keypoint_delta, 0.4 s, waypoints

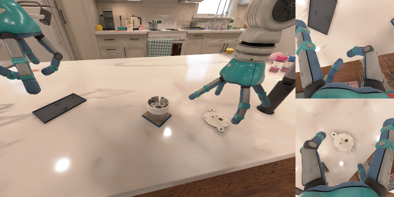R 225 191 245, 1 100 0, -19 0 -98, 114, tips 0 -64 123, 96 0 109, 0 63 123, -96 0 109. L -238 95 217, 0 100 0, 77 0 64, 18, tips 0 16 111, 96 0 109, 0 -15 111, -96 0 109. Base. Head -5 35. Camera 264, 0 57 82, 100 0 0

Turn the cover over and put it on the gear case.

R501561504499500504497499495t500500500i500500500m500500500r500500500 L500500500496500497503500503t500499500i499500501m500500500r500500500 E501500
